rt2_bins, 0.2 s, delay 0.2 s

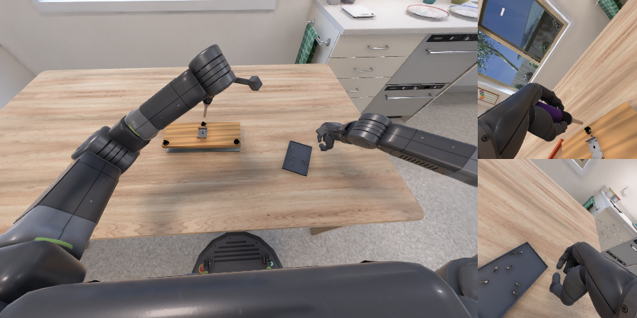R 469 -345 56, 0 1 -100, 99 -11 0, 1, tips 18 35 107, 18 59 107, 6 43 74, -10 40 66, -22 39 59. L 575 61 226, 28 27 -92, -96 2 -28, 22, tips 15 -24 124, 24 -59 125, 6 -62 125, -11 -43 57, -22 -42 51. Base. Head -3 53. Camera 109 -6 556, 53 -3 -85, -6 -100 0

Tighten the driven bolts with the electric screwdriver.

0 128 128 128 128 128 128 253 128 128 128 128 128 128 128 128 128 128 128 128 128 128 128 128 128 128 128 128 128 237 128 128 128 128 128 128 128 128 128 128 128 128 128 128 128 128 128 128 128 128
